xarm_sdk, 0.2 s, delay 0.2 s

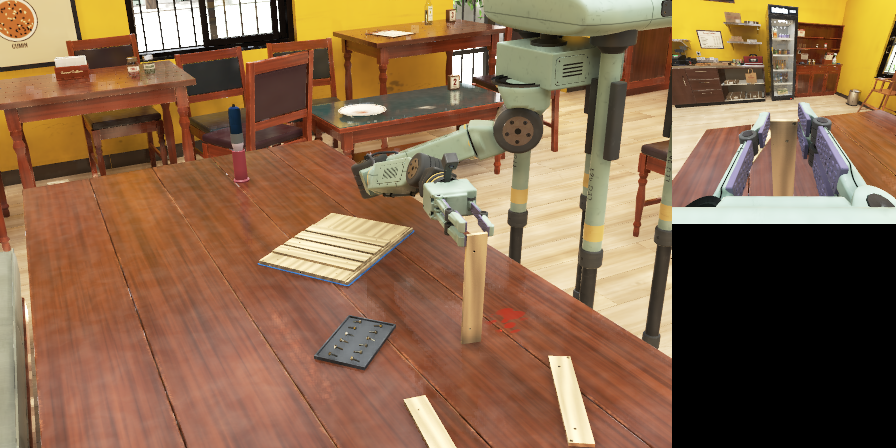R 613 398 219, 22 97 -6, 98 -22 0, 35. Base. Camera 1222 1294 690, -35 -85 -39, -92 40 -5
arm.set_servo_cartesian([612.5, 397.5, 218.8, 179.6, -86.4, 77.6])
arm.set_gripper_position(246)
base.move(0.0, 0.0, 0.0)

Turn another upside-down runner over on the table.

arm.set_servo_cartesian([610.0, 384.2, 215.3, 179.0, -84.8, 78.2])
arm.set_gripper_position(180)
base.move(0.0, -0.1, 0.0)
